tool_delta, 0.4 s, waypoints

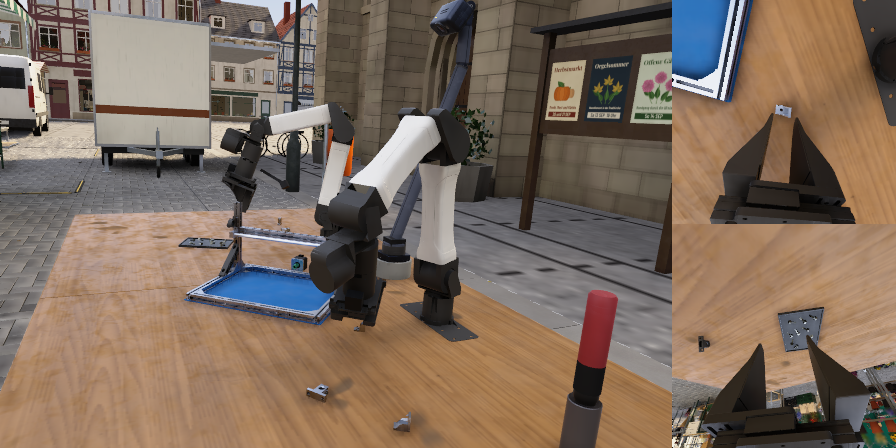R -267 292 1531, -34 94 -2, 6 0 -100, 56. L 67 364 898, 3 94 35, 97 5 -22, 28. Camera 408, 1 21 98, 100 -5 0

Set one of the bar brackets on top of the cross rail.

R500500500 L508505500498485547500
